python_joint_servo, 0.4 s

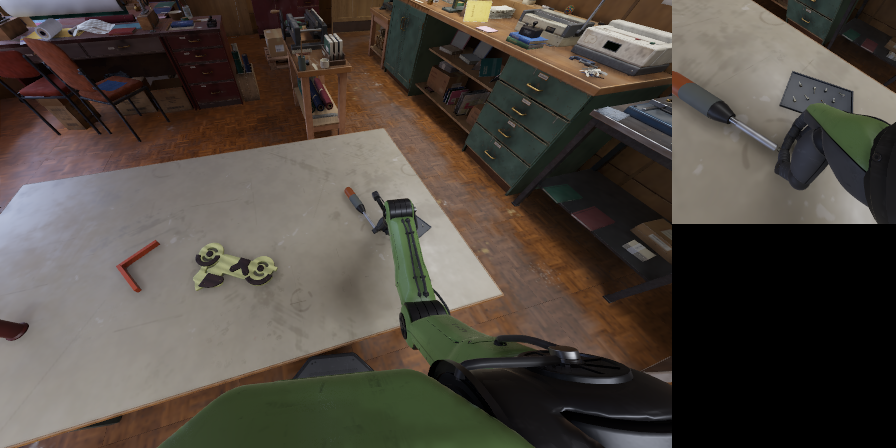R joints 20 6 82 -83 66, 571 -196 772, 6 47 -88, 47 -79 -39, 0, tips 19 40 106, 20 53 107, 7 45 64, -10 42 57. Torso joints 712. Base. Head -5 54. Camera 123 -7 1458, 59 -5 -81, -9 -100 0
arm.servo_j([0.354, 0.101, 1.435, -1.452, 1.160])
arm.gripper.move(0.000)
arm.move_thumb(0.019, 0.040, 0.106)
arm.move_index(0.020, 0.053, 0.107)
arm.move_middle(0.007, 0.045, 0.064)
arm.move_ring(-0.010, 0.042, 0.057)
torso.move(0.712)
base.move(0.000, 0.000, 0.000)
head.move(-0.086, 0.941)

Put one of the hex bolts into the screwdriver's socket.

arm.servo_j([0.335, 0.103, 1.455, -1.437, 1.156])
arm.move_thumb(0.020, 0.044, 0.104)
arm.move_index(0.020, 0.050, 0.105)
